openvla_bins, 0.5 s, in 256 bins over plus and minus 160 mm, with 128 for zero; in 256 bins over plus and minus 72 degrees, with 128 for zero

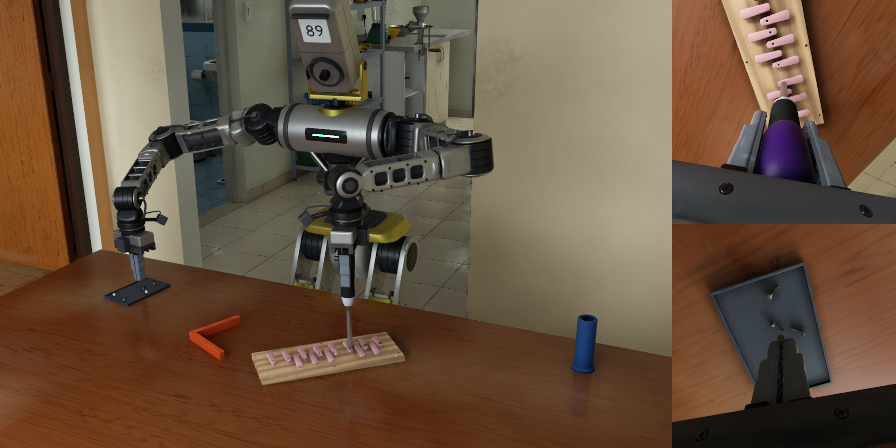R -514 134 2025, 7 95 30, 78 14 -61, 2. L 25 111 1625, 3 94 33, 20 -33 92, 34. Base. Camera 829, -2 -94 -33

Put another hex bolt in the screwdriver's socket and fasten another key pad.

183 138 66 124 162 120 9 129 136 131 128 128 128 56 128 128 128
